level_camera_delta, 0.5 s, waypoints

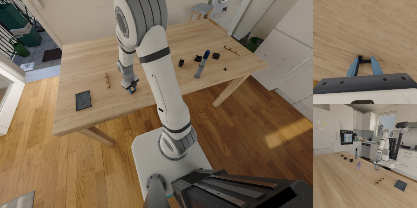R -170 619 482, 0 100 0, 65 0 76, 33. Base. Camera 1395, 0 86 51, 100 0 0

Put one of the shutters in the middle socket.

R515477515499498500497
